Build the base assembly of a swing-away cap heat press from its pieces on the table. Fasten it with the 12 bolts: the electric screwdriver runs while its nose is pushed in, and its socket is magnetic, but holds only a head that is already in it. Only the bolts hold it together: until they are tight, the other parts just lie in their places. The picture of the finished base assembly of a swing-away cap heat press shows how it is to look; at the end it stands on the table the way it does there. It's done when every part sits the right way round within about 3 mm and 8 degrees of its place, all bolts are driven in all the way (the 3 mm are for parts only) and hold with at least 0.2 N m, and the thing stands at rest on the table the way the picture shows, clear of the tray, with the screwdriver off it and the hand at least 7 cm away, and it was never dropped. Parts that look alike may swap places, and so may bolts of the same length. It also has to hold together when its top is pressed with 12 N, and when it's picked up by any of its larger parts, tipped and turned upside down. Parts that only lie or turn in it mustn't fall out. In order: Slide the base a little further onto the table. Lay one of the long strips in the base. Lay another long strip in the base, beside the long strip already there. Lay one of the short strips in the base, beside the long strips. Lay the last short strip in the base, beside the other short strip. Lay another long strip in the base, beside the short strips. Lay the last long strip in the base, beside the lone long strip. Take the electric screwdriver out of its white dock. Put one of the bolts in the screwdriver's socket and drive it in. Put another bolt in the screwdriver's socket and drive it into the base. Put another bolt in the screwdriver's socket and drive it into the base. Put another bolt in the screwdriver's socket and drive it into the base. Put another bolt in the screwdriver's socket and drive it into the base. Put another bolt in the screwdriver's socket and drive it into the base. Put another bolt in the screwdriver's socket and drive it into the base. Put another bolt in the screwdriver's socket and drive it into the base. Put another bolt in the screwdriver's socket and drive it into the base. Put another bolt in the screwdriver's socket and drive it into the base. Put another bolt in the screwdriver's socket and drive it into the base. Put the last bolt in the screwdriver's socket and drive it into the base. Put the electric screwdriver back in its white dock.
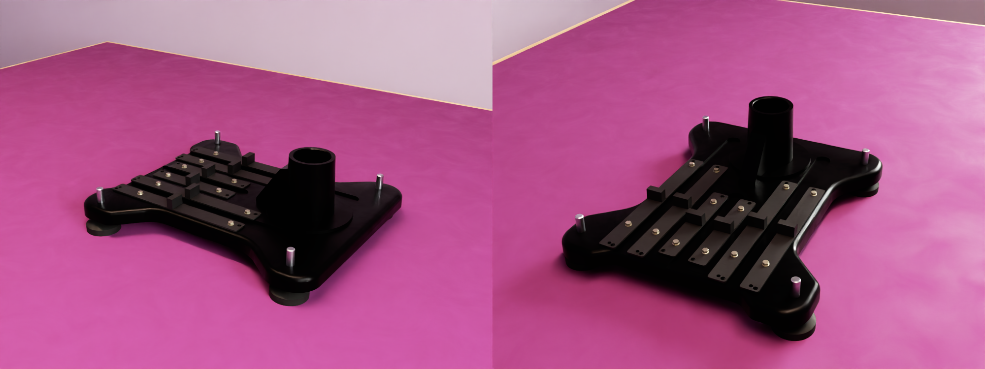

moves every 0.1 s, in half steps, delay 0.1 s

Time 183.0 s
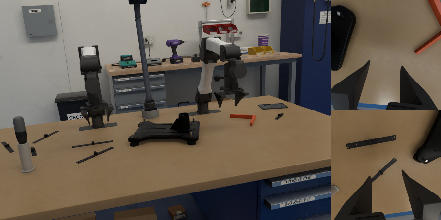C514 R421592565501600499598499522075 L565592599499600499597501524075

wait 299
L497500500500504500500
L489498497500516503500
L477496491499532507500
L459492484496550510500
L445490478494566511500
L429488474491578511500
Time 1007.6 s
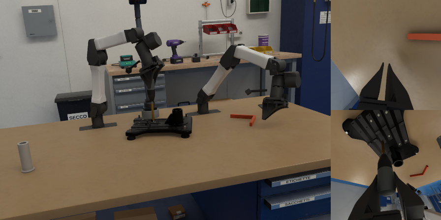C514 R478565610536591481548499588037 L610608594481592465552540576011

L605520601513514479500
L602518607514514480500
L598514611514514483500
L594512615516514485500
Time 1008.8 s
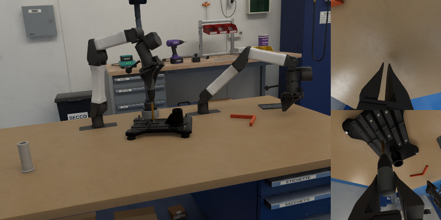C514 R478565610536591481548499588037 L651612644500598482565513575011

L543506640520516497500
R510492496 L534508643521518499500
L529508646520518500500
L520506646518516502500
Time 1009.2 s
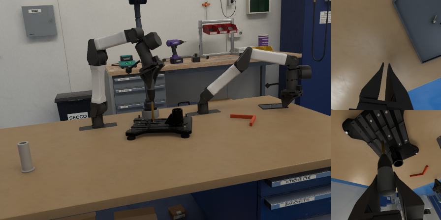C514 R478565610536591481548499588037 L658613667502600491568505573011

L517502643518514502500
L512498634517512503500
L508500622516510502500
L505504599513508502500
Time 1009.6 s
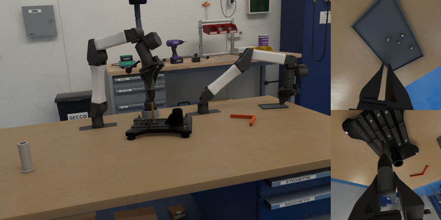C514 R478565610536591481548499588037 L661613685503600497570500571011

L505508576510504501500
L504512550504502501500
L503512528
L500510514501500501500
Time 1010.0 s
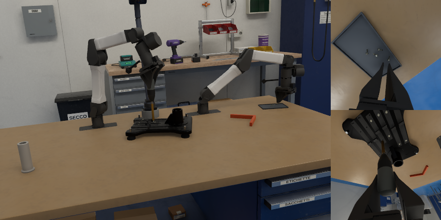C514 R478565610536591481548499588037 L662614696502600501571497571011

hold
hold
hold
hold
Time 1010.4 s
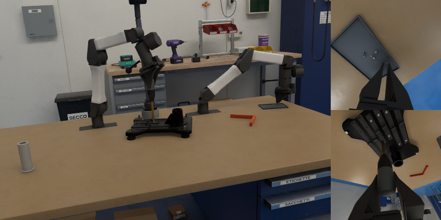C514 R478565610536591481548499588037 L662615697502600501570497571011

hold
hold
hold
hold
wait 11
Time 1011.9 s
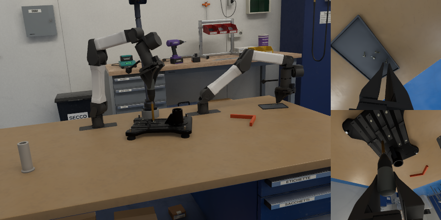C514 R478565610536591481548499588037 L661615697502600501570498571011

hold
hold
hold
hold
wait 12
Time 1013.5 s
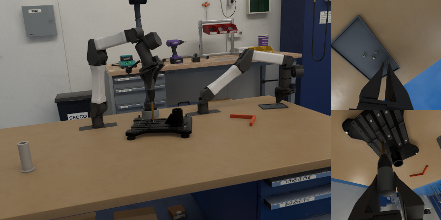C514 R478565610536591481548499588037 L661615697502600501570498571011

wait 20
R511494494497500494500 L504502501501500499500
R513496496 L504502501500500497500
R514500494497498494500 L506504503
R516504496 L506506503
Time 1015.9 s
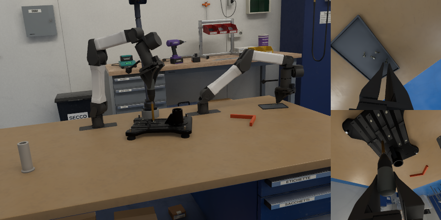C514 R478565610536591481547499588037 L661615697502600501570497571011

R516508496 L507508501
R516508496 L507512501
R516506496497498494500 L504514501500500500500
R513502496 L503514500
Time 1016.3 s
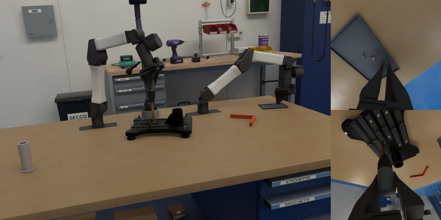C514 R478567611535592482547499588037 L662616697503600501570497571011

R513500496
R513498496497500494500 L500510500
R513496496
hold
